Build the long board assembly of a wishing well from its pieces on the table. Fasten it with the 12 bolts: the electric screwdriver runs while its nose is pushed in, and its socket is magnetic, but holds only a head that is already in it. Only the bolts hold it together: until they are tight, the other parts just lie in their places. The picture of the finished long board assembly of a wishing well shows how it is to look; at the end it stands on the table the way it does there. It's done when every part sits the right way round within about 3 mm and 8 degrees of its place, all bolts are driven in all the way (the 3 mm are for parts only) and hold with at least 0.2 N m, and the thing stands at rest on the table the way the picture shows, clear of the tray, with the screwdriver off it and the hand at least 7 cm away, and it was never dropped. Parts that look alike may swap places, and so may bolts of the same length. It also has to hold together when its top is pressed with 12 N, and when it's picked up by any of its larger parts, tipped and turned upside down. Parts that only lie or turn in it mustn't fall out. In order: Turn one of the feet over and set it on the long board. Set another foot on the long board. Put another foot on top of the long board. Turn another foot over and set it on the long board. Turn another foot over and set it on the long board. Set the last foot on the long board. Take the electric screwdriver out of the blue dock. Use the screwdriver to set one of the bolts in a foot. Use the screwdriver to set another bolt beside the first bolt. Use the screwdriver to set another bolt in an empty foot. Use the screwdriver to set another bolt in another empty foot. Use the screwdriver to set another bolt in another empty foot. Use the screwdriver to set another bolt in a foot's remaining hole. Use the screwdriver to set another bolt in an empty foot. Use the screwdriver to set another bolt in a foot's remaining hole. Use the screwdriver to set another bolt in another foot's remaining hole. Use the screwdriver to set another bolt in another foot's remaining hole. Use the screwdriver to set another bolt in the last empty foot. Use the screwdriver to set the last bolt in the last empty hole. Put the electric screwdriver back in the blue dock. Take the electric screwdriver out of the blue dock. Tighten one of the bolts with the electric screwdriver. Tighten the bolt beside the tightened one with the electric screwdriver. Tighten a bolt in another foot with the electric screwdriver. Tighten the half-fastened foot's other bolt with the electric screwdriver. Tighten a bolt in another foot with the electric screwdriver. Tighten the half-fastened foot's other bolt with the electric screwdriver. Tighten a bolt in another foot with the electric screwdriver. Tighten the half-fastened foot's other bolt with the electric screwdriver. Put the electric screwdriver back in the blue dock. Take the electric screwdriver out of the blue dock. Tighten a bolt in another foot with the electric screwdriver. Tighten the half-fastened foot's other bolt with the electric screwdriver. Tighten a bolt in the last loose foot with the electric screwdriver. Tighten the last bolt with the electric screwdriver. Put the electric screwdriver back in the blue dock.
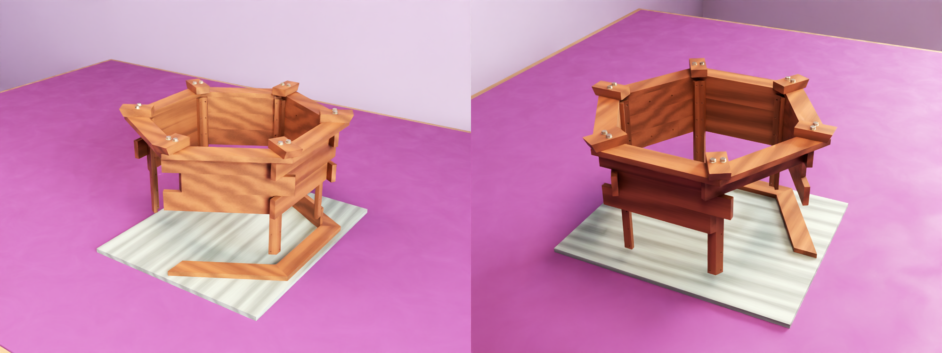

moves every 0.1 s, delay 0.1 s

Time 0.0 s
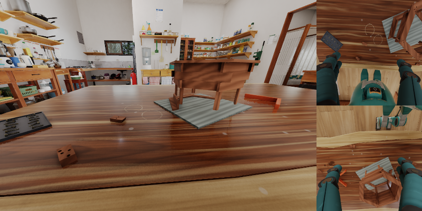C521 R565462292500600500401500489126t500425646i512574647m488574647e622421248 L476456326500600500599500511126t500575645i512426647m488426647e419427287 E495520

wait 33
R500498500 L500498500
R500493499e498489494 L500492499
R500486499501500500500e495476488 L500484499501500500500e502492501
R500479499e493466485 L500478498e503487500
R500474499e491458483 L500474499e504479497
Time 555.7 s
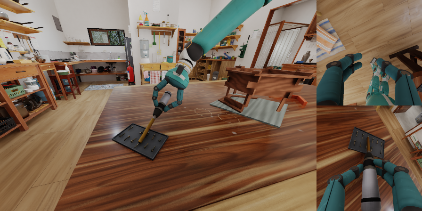C526 R501539334450575457413457526020t500480645i512517646m488517646e579446333 L351486189501600500520500598033t500526646i512476647m488476646e398446134 E456525

hold
hold
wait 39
R499499499
hold
R498499499e502503500
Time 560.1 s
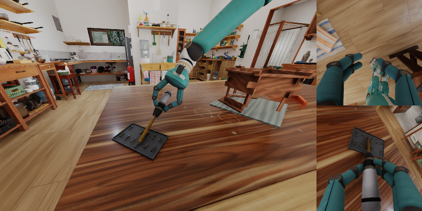C526 R501539334450575457413457525020t500480645i512517646m488517646e579446333 L351485189500600500520500598033t500526646i512476647m488476646e398446134 E456525

R498499499
R499500499
R499500499
R499500498e502504500
R499500498
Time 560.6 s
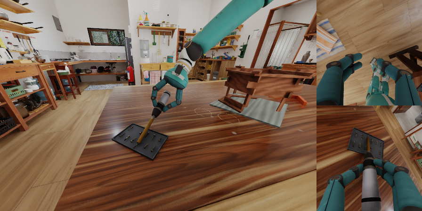C526 R500539334450575457413457525020t500480645i512517646m488517646e580446333 L351485189500600500520500598033t500526646i512476647m488476646e398446134 E456525

hold
R499499499
hold
hold
hold
hold
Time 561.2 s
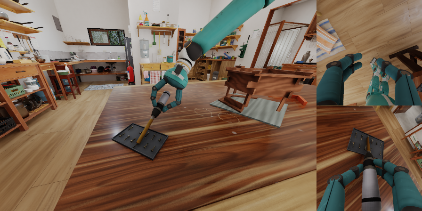C526 R500539333450575457413457525020t500480645i512517646m488517646e580447333 L351485189500600500520500598033t500526646i512476647m488476646e398446134 E456525

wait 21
R500499499
R499499498
hold
hold
R499501499499500500500
R500503500497501500500
R500504500494502498500
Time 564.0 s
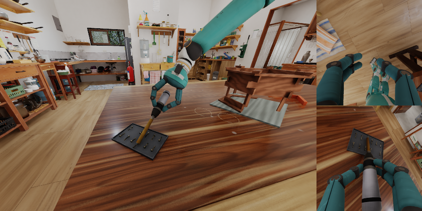C526 R500539333450575457414457526020t500480645i512517646m488517646e580447333 L351485189500600500520500598033t500526646i512476647m488476646e398446134 E456525

R499505501492504495500
R499505501495502499500
R500505499500497506500
R501504499503495512500
R501504498504495513500
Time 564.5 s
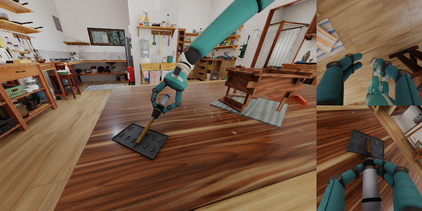C526 R500541334449571452414459530020t500480645i512517646m488517646e578449334 L351485189500600500520500598033t500526646i512476647m488476646e398446134 E456525

R500504498501497507500
R499504499495501499500
R499505499493502496500
R499506499493502497500
R499504498495501498500
